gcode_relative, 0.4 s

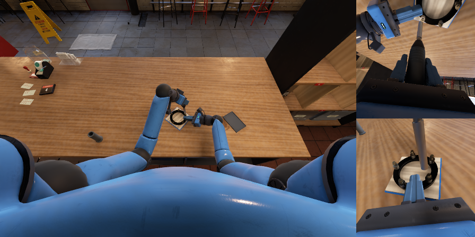R 526 -52 37, 33 83 -45, 93 -36 1, 0. L 560 -35 201, 37 -45 -81, 65 75 -12, 38. Base. Head 0 62. Camera 94 0 846, 47 0 -88, 0 -100 0

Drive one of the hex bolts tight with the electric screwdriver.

T2 G91 G1 X3.7 Y-20.5 Z-12.2 A7.1 B-1.0 C-2.7 S25.4
